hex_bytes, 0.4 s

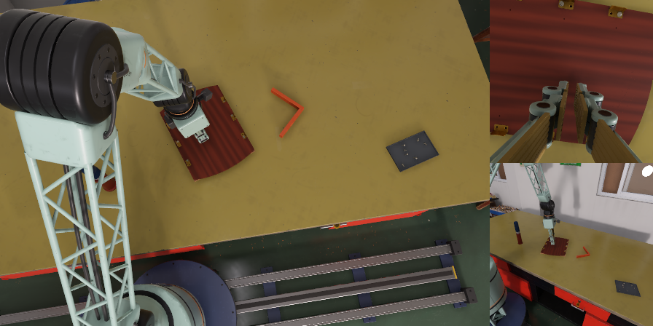R -148 1167 461, 10 99 4, 48 -2 -88, 11. Base. Camera 1235, -1 95 30, 100 1 0

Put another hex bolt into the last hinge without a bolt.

B9AA4083C77E9EA8BDF04800800800
